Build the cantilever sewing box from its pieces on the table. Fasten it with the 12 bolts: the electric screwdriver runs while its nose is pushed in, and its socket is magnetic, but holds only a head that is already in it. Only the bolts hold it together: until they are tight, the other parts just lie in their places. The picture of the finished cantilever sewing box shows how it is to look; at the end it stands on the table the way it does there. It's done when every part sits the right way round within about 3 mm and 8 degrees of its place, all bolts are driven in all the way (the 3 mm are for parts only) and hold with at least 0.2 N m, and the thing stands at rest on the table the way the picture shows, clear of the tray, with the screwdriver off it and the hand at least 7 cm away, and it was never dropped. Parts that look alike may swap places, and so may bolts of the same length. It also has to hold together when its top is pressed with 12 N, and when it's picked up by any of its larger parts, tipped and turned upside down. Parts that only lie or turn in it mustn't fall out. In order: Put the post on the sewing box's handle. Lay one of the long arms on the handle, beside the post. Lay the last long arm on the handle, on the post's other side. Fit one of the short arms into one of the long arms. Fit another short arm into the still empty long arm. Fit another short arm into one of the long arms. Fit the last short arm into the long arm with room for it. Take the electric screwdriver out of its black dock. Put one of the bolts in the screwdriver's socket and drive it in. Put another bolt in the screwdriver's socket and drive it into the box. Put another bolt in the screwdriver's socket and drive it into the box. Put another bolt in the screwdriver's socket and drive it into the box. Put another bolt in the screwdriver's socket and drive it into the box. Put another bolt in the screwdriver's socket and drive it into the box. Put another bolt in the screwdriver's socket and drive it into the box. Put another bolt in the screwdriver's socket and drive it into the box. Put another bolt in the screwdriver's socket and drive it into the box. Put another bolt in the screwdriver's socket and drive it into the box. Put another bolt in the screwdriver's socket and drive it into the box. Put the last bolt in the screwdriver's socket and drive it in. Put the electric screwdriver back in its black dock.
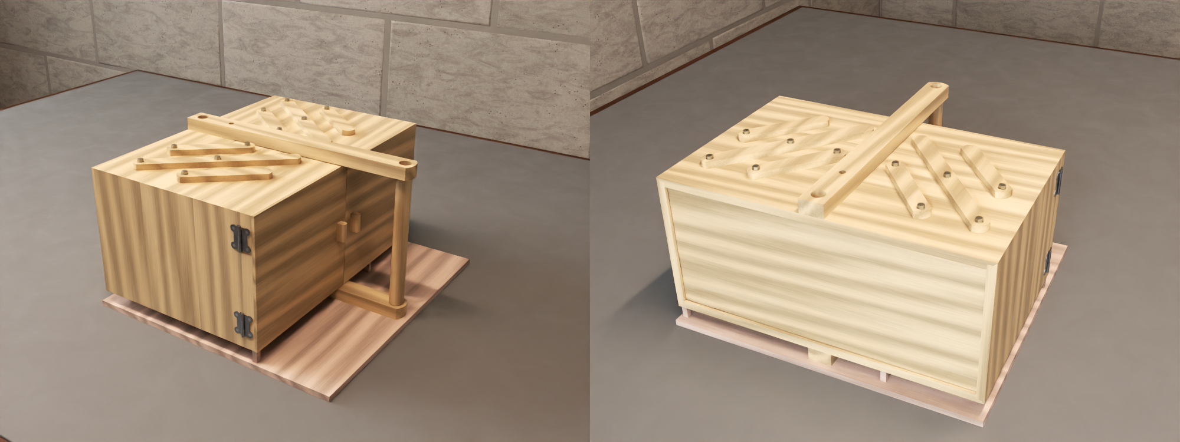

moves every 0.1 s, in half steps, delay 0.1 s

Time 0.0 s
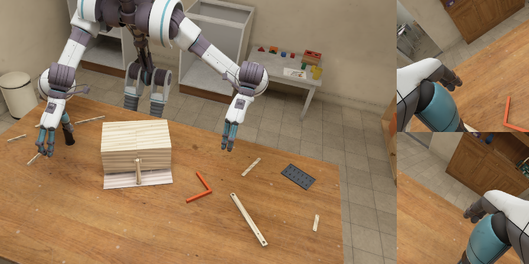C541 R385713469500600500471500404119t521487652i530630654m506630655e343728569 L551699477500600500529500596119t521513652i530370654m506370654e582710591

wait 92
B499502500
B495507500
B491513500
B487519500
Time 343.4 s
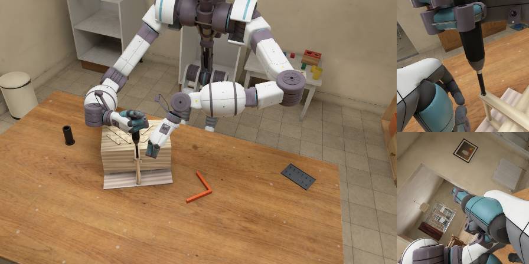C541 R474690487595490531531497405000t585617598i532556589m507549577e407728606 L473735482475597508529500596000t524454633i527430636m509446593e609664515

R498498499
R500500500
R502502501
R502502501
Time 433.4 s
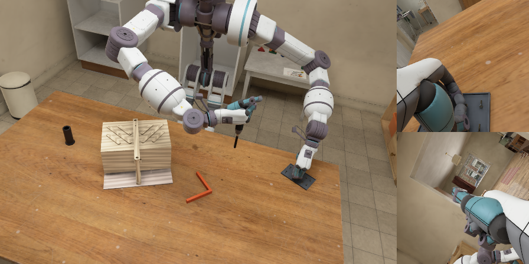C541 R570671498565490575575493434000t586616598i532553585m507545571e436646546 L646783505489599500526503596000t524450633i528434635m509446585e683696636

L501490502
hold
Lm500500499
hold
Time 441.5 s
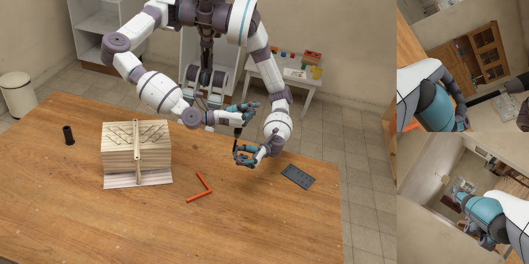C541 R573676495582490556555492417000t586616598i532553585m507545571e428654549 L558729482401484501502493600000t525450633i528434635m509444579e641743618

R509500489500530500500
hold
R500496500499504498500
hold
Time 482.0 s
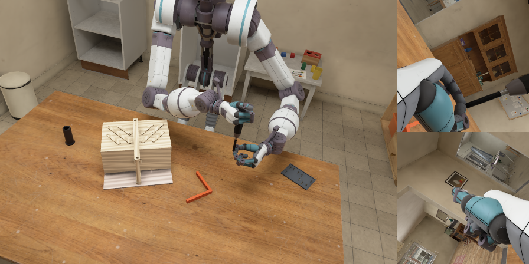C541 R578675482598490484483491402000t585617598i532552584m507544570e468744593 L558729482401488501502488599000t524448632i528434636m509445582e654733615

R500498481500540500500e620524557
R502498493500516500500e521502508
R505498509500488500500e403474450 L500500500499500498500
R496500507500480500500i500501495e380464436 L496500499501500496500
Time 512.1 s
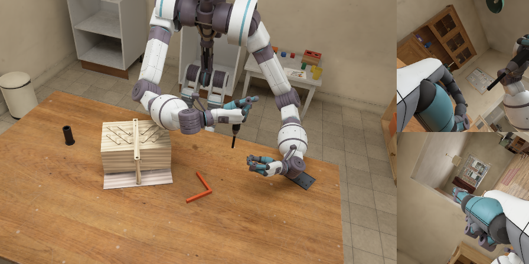C541 R568671498565490575575492434000t584617598i531550583m507544570e456718567 L574740485405492529526526593000t524450633i528435635m509444579e646737602

R506508498 L443478497527478519500
R501502502 L444472494525478520500
L448470493524480516500
L458472494518484511500
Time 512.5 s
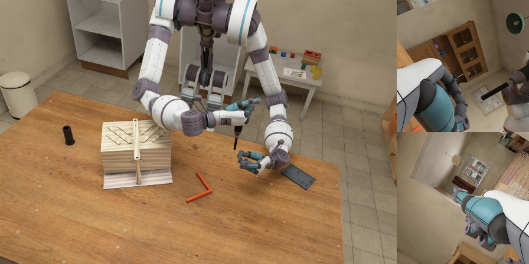C541 R569672497565490575575493434000t584617598i531550583m507544570e457716566 L563734483404475512510511599000t524450633i528435635m509444579e636746613

L472476496513490509500
L482484497506494506500
L491490499
L498496501500498500500
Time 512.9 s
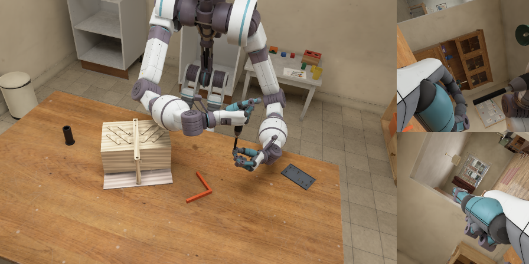C541 R569672497565490575575493434000t584617598i531550583m507544570e456717566 L558729482405469504503503600000t524450633i528435635m509444579e634748617

hold
L498498501
L498498501
hold
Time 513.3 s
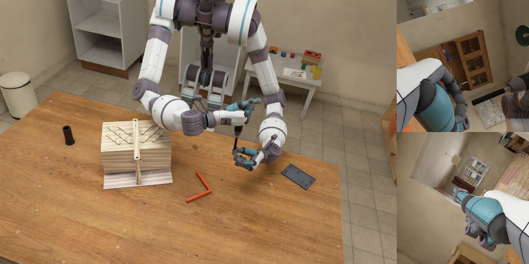C541 R569672498565490575575493434000t584617598i531550583m507544570e456717566 L557728482405469503502503600000t524450633i528435635m509444579e633748617

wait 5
R499502498
R498510499499500502500
R498514499
R499512498
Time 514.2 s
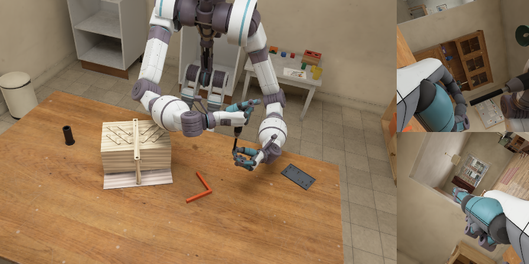C541 R569674497565490575575493434000t584617598i531550583m507544570e456717566 L558729482405469503502503600000t524450633i528435635m509444579e633748617

R502506499
L500500500
R502502501e493494496
R505500503e488490493
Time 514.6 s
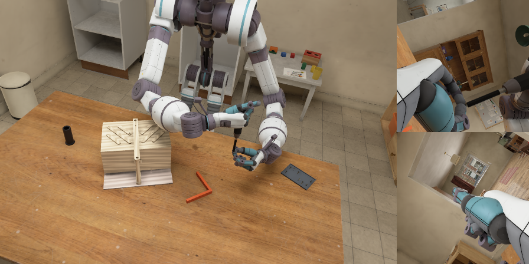C541 R569675497565490575575493434000t584617598i531550583m507544570e457717566 L558729482405469503502503600000t524450633i528435635m509444579e633748617

R506500505e486488494
R504498505498500501500e488488493
R503500503
hold
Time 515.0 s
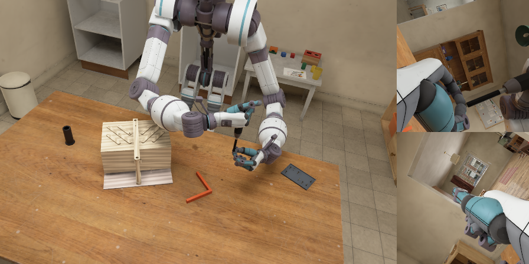C541 R570675498565492575575493434000t584617598i531550583m507544570e454715565 L558729482405469503502503600000t524450633i528435635m509444579e633748617

hold
hold
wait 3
L500498500503500495500
R498500501 L501498502507500489500
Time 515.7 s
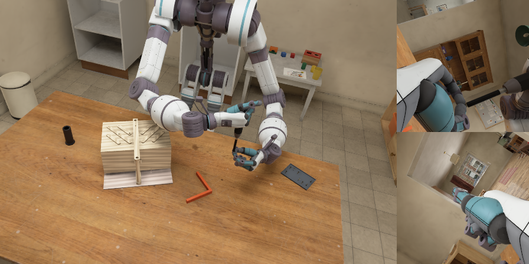C541 R570675498566492575575493434000t584617598i531550583m507544570e454715565 L558729482405469503502503600000t524450633i528435635m509444579e633748617

L503498503508500485500
L503498503508500485500
R503498497500512500500e486508510 L502496501506500486500
R510498491500528500500 L502498501505500490500
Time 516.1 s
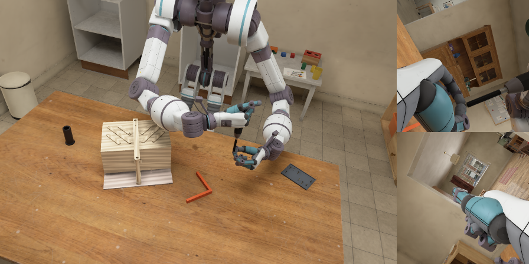C541 R570675498566491575574493434000t584617598i531550583m507544570e453715565 L558729482402478502502497600000t524450633i528435635m509444579e642743616

R513498488499538498500e464528532 L501498502504500493500
R515500489499542498500
R513498488498542501500 L500498500
R512500486498542501500
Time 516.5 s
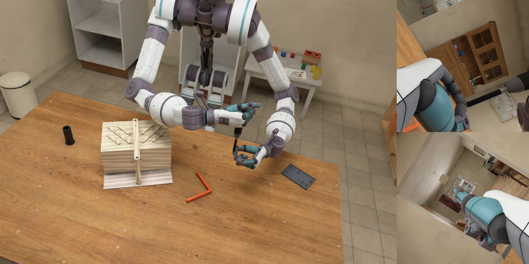C541 R573675494583491555555493417000t584617598i531550583m507544570e447719570 L558729482401483501502495600000t524450633i528435635m509444579e648738615

R508498491499530498500
hold
hold
Ri501501495
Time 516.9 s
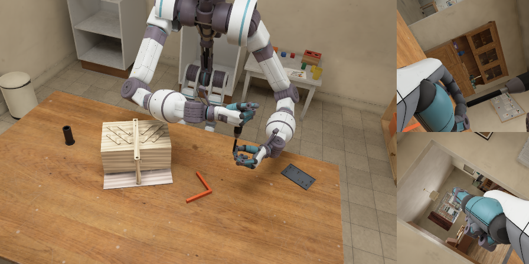C541 R575675492591491541540493409000t584617598i531550583m507544570e442721573 L558729482402483501502495600000t524450633i528435635m509444579e648738615

hold
R500500500 Lt500496497
hold
R505500496501512502500 Li500502500
R510500491501528502500e459476496
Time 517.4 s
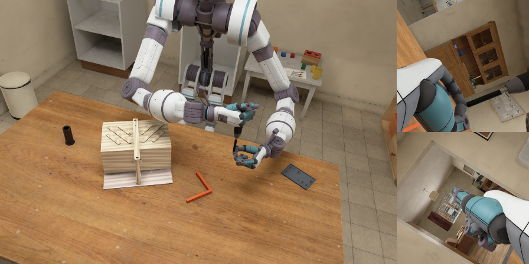C541 R575675492591491540540493409000t584617598i532550582m507544570e442721573 L558729482402483501502495600000t524450633i528435635m509444579e648738615

R507500489498530501500e451466490
R505496494498522499500 L500500500501500498500
R502500493500516500500 L500500500t501496498
R503498495500514500500e467456481 Lt501497499
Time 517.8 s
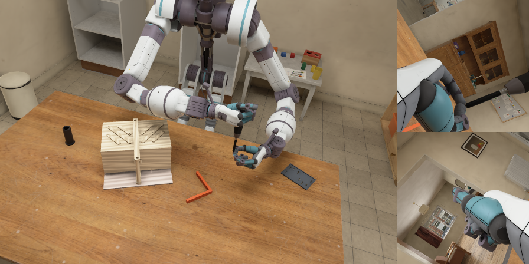C541 R577675489597491524523493403000t584617598i532550582m507544570e435716572 L558729482401484501502494600000t524449632i528434636m509444579e649738615

R503498495500512500500 Lm500500502
R504498499498510501500 Li501504498
R505496496498512501500e522534516 Lm500500501
R506500492500518500500e560586544 Lt501497499m500500499
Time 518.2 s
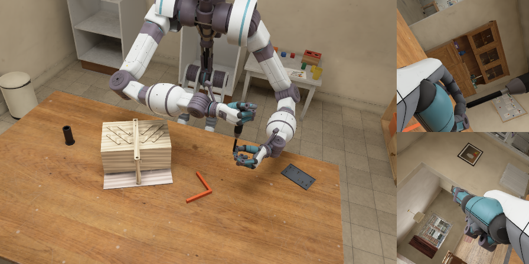C541 R577675488598491516515492401000t584617598i532550582m507544570e430710569 L558729482401484501502494600000t524449632i528435636m509445581e649737615

R505498488500522500500
R502500487500524500500e595604563 L500498500502500499500
R504500484500530500500e608596565 Lm500500499
R503500482500538500500e629594573
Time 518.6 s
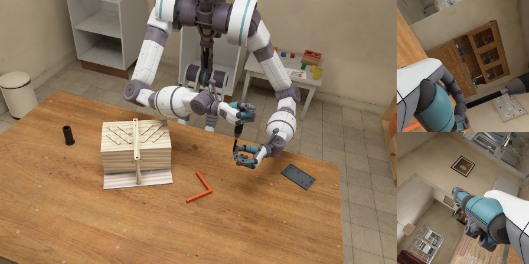C541 R578675485600491501500493400000t584617598i532550582m507544570e444728579 L558729482401484501502493600000t524449632i528435635m509445579e650737615

R502500480499542498500e636582575 Lt500498499m500500501
R500500479499542498500e632564568 Lt500497499
R500498479500542500500e624546562 Lm500500501
R497502478500542500500e618534556 Lm500500499
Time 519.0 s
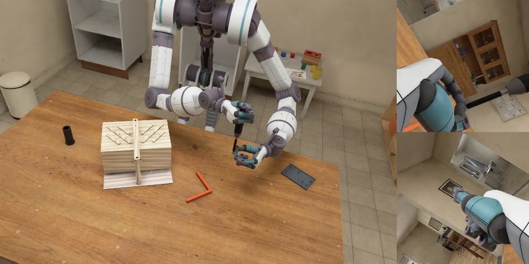C541 R578675480596491474473493404000t584617598i532550582m507544570e468743592 L558729482401484501502493600000t524449632i528435635m509445580e650737615

R501498489498520499500e531506511 L498498501499500498500m500500501
R504500507500490500500e415470455 L500500500501500496500
R499500509500480500500e385456439 L498498501504500493500
R494502500e425468460 L496500501507500489500m500500501
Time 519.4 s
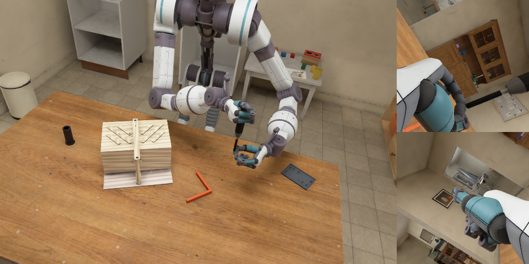C541 R578675479594491467466492406000t584617598i532550582m507544570e473744594 L559729482401486501502493600000t524448632i528435635m509445581e651736614

R500502500 L501500504507500488500
R505494503e479488486 L507496504505500490500m500500501
R503490503 L506498505504500493500
R498486499
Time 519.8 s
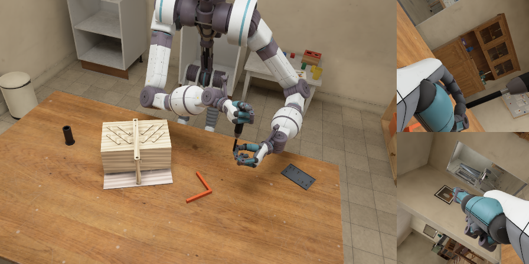C541 R578675479595491470469493405000t584617598i532550582m507544570e463740588 L559729482400493501501488599000t524448632i528435635m509445582e659728612

R498482499500498500500
R500476500
R502480501
L500500500
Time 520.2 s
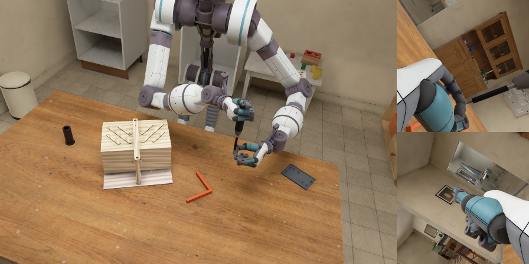C541 R577671479595490470470493405000t584617598i532550582m507544570e461738586 L558729482400494501501488599000t524448632i528435635m509445582e661726612

R500496500
hold
hold
R500498500501500502500
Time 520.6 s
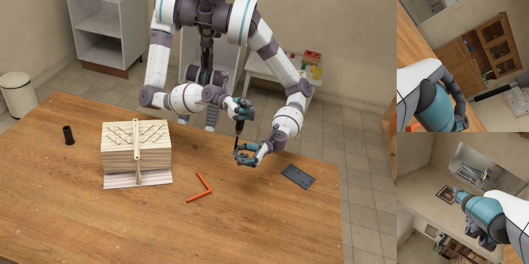C541 R578670479595490470470493405000t584617598i532550582m507544570e462738585 L558729482400494501501488599000t524448632i528435635m509445582e661726611

hold
R501498502
hold
hold
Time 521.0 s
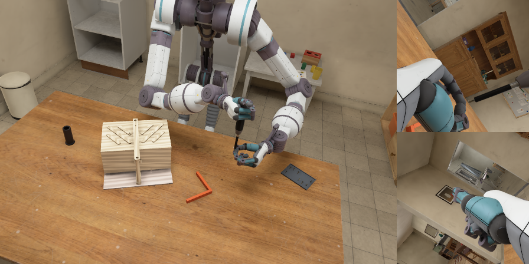C541 R578670479595490470470493405000t584617598i532550582m507544570e462737585 L559729482400494501501488599000t524448632i528435635m509445582e661726611

hold
hold
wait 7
R498496499
R495492497502500501500
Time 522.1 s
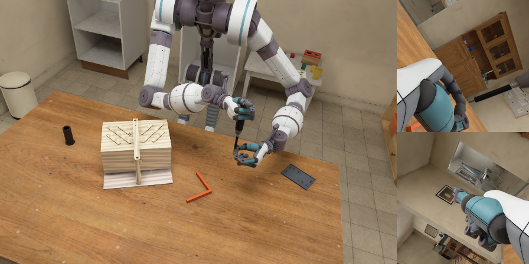C541 R578670479595490470470493405000t584617598i532550582m507544570e462738585 L558729482400494501501488599000t524448632i528435635m509445582e661726611

R481488493505502503500 L494498502499502498500t501499499i500502498m500501501
R465488488507504502500e471484488 L489498504496504495500t501502500i500498499m500501506e510486486
R443488478511504501500 L477498507492506488500t500505501i499495500m500500508
R426490470515504502500e440474483 L464500511490508482500t500505501i499495500m500499506
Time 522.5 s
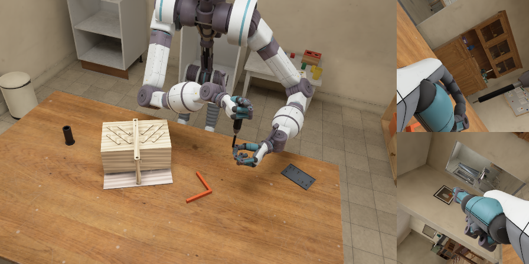C541 R574669477595491469468495405000t584617598i532550582m507544570e459736584 L558729483400496502502489599000t524449632i528435635m509446584e662725610

R413486468517504501500e427466481 L450498515487512479500m500499504
R406484472520504502500e419462483 L443498518484516474500m500500503
R401474478520504502500e413454483 L437498521483516472500
R401472484520502502500e408450486 L436498522482516470500m500500502
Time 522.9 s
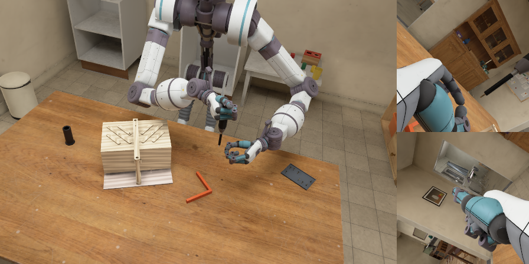C541 R557666471594494465466507406000t584617598i532550582m507544570e446731581 L548730486401511510509497600000t524453633i527430635m509445591e666718602

R401470491519500500500e403448492 L434500524482516470500m500500501
R401470497517498501500e401444499 L434496522482518470500
R399476504515496502500e396446509 L436498524482518470500e508434422
R397480511515494502500e395446520 L436496524482516470500e498452432
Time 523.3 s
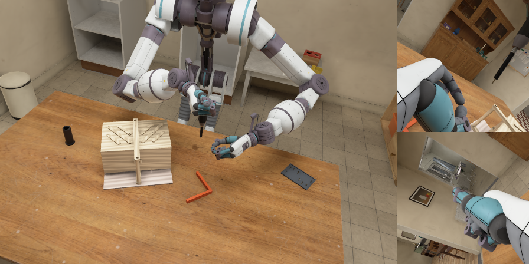C541 R537661469593498464465519408000t584617598i532550582m507544570e428721580 L535730491407532518521506598000t524454633i527430635m509445592e670705587

R397488519513492500500e393450533 L437498526482516470500
R397488527510490499500 L434494524482518470500
R399494533508490500500e396454555 L434498524482518470500
R402500536506488500500 L432498525482516470500
